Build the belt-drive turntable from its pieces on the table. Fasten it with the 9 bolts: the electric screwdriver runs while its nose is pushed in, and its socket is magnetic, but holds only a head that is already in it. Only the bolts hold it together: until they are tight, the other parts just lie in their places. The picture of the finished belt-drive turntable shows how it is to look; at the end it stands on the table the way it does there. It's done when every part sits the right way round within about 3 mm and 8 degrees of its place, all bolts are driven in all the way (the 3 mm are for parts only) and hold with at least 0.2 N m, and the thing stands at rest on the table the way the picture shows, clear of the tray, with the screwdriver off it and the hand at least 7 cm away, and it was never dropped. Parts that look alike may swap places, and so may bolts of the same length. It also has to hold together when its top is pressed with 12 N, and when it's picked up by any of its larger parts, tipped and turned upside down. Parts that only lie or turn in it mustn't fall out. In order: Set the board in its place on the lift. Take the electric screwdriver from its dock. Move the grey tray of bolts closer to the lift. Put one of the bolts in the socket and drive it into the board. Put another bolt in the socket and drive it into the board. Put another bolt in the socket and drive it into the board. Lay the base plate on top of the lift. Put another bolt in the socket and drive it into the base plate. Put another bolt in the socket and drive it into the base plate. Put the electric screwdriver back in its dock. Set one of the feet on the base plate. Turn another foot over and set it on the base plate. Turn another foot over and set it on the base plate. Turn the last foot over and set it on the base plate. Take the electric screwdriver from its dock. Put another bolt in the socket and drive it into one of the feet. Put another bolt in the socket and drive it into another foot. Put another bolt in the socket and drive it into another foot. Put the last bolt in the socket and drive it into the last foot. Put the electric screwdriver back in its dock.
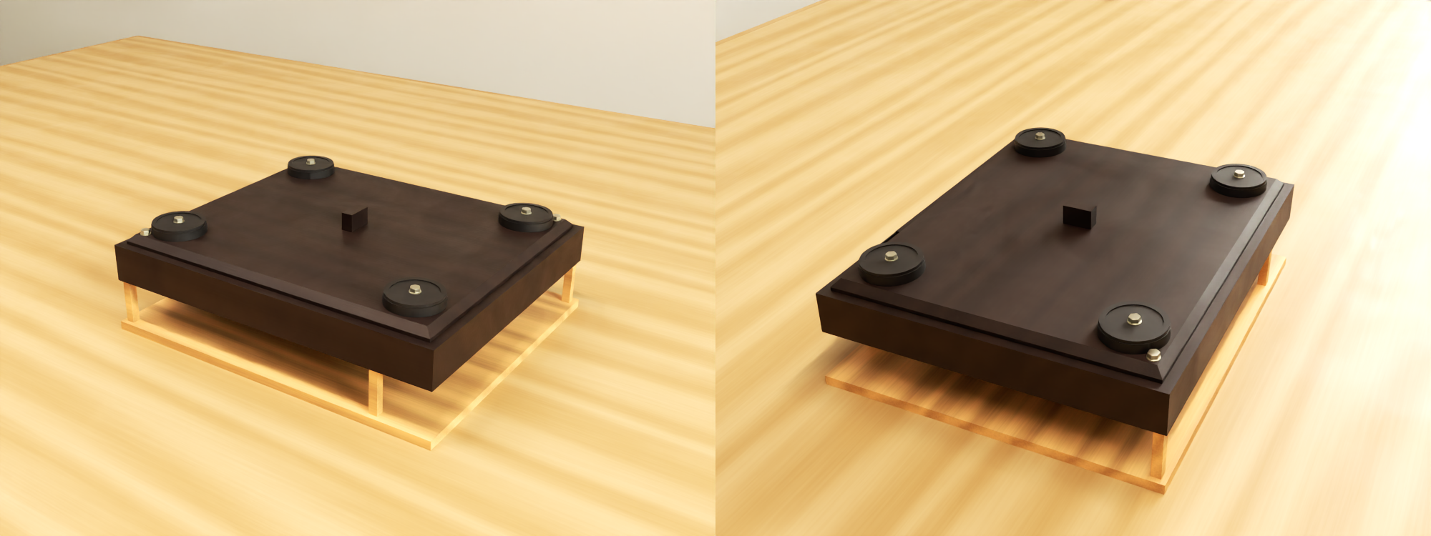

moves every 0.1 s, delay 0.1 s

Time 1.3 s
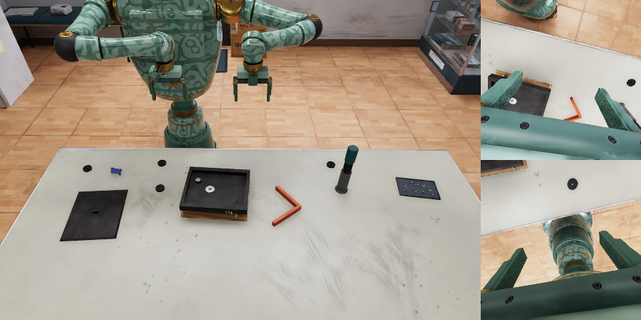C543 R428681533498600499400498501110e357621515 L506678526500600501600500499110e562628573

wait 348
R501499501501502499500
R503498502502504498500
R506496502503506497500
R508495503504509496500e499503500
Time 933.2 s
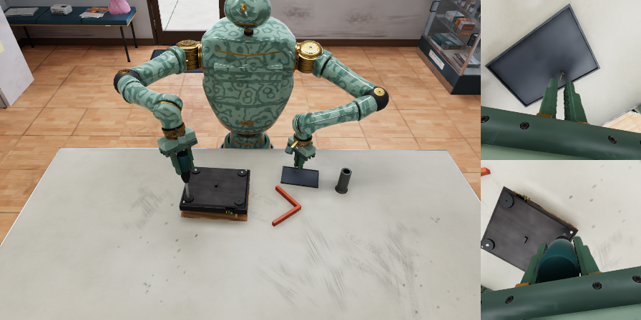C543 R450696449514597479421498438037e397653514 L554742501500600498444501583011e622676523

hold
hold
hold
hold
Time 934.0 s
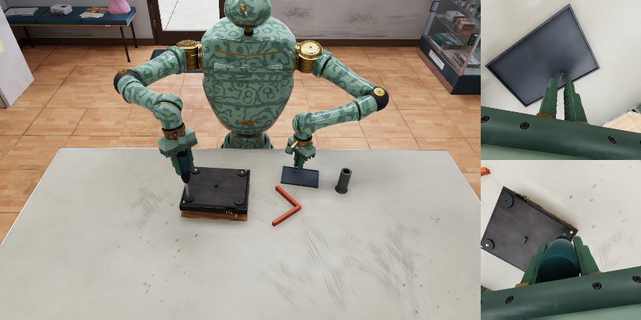C543 R450696449514597479421498438037e397653514 L554742501500600498444501583011e622676523

hold
hold
hold
R500504500
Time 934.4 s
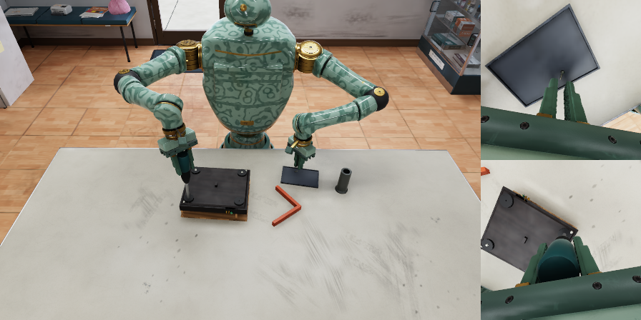C543 R450696449514597479421498438037e397653514 L554742501500600498444501583011e622676523

hold
R500505500
hold
hold
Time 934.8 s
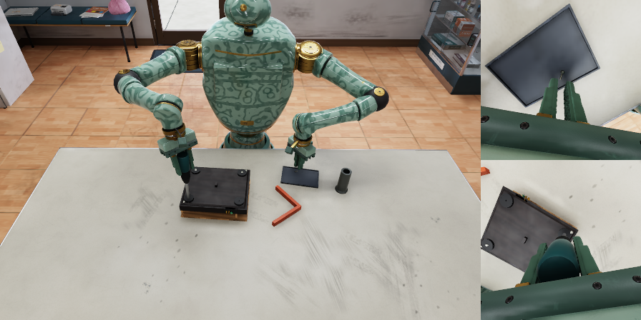C543 R450696449514597479421498438037e397654514 L554742501500600498444501583011e622676523

hold
hold
hold
hold
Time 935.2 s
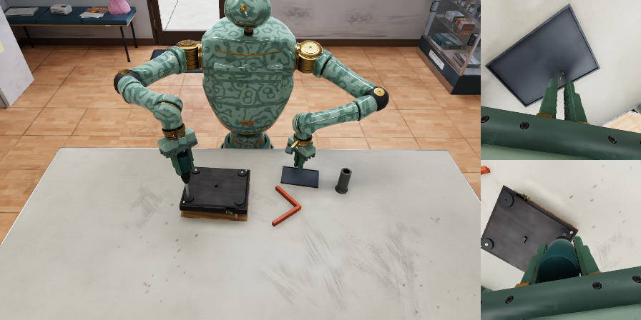C543 R450696449514597479422498438037e397654514 L554742501500600498444501583011e622676523

hold
hold
hold
hold
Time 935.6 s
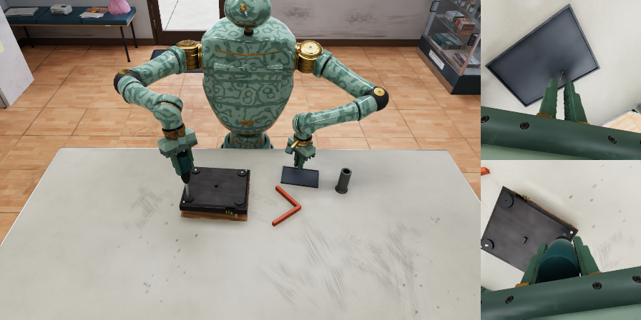C543 R450696449514597479421498438037e397654514 L554742501500600498444501583011e622676523

hold
hold
hold
hold
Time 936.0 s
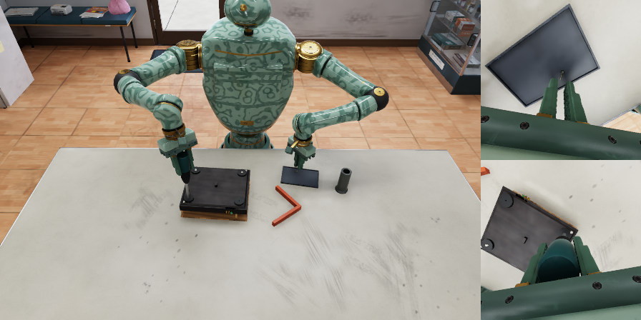C543 R450696449514597479421498438037e397654514 L554742501500600498444501583011e622676523

hold
hold
hold
hold
R500505500
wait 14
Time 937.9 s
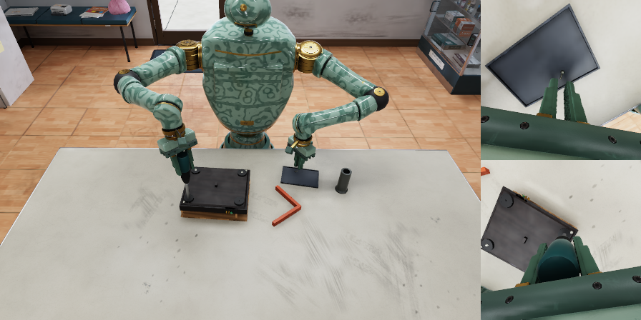C543 R450696449514597479421498438037e397654514 L554742501500600498444501583011e622676523

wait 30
L499501499
L498502499
L497503499
L497503498
